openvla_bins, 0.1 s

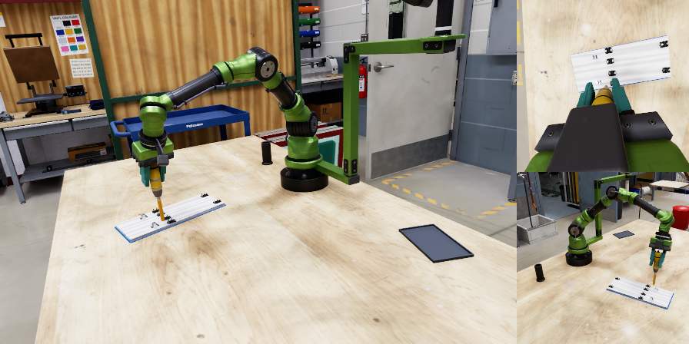R -293 18 982, -19 76 62, 77 -28 57, 34. Camera 473, -8 -94 -33

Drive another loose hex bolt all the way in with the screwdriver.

130 128 130 128 128 128 0
